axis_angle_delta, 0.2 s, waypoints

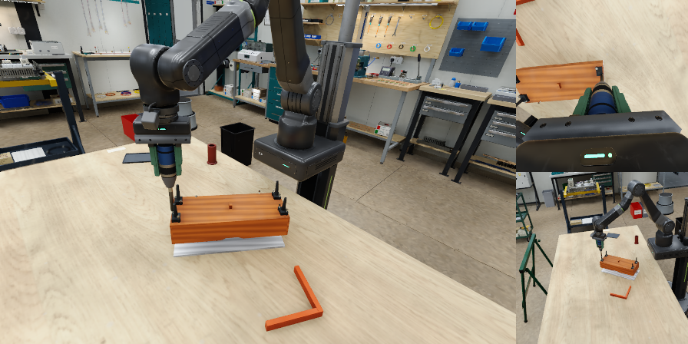R 618 56 256, 0 0 -100, 83 -56 0, 37. Base. Camera 857 570 552, -64 -61 -48, -71 70 7

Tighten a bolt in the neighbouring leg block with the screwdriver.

position: 0.0 0.1 -0.2; gripper: 2.7
base: 0.0 0.0 0.0
